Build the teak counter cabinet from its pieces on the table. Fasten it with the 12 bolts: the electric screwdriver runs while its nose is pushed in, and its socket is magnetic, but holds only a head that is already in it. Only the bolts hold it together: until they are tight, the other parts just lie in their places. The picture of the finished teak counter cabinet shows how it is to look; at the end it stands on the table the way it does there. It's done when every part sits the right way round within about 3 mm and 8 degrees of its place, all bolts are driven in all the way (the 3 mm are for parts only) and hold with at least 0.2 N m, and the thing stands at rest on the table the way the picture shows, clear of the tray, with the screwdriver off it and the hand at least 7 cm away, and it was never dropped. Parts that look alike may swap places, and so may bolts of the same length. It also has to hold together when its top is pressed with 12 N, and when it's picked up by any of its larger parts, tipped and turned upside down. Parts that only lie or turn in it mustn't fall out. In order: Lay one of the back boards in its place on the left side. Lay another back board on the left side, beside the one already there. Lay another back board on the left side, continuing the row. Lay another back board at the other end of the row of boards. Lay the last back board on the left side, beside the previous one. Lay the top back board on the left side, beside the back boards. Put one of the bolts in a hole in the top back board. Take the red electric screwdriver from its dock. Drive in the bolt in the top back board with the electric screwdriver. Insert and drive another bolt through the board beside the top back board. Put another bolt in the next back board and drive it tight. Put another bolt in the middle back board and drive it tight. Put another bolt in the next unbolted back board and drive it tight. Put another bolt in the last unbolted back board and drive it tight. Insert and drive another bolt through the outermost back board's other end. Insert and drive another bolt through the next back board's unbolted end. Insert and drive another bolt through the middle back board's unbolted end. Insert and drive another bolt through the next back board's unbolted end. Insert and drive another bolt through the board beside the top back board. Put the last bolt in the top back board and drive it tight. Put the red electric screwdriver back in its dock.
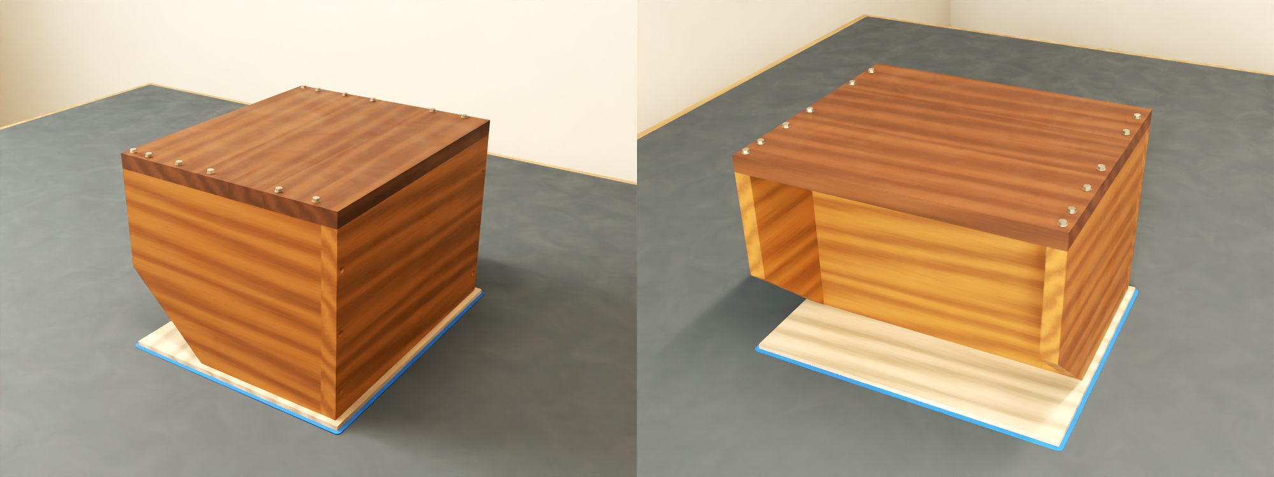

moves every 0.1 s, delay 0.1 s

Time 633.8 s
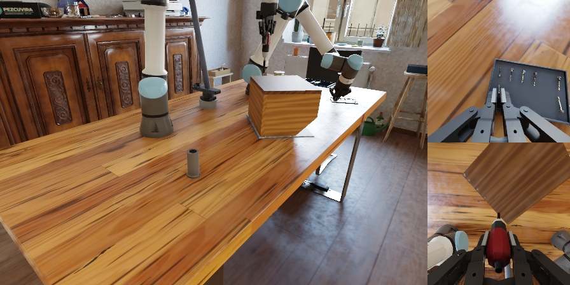C525 R560528590500600500440500420031 L684615652504584555600500493006

R500505500
R500504500
R500505500
R500505500
R500503500
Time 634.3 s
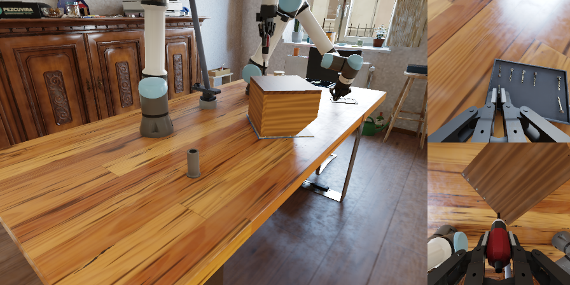C525 R560530590500600500440500420031 L684615652504584555600500493006

hold
R500504500
hold
R500503501500501500500
R500503501
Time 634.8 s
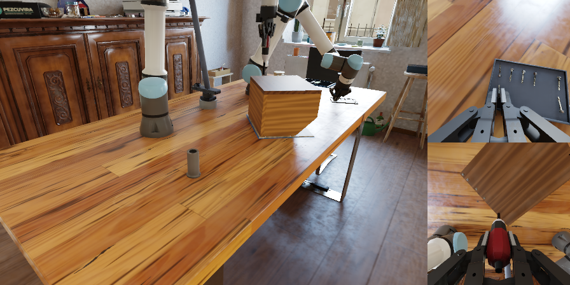C525 R560531589500600500440500420031 L684615652504584555600500493006

R500504500
R500504500
R500504500
hold
R500504500
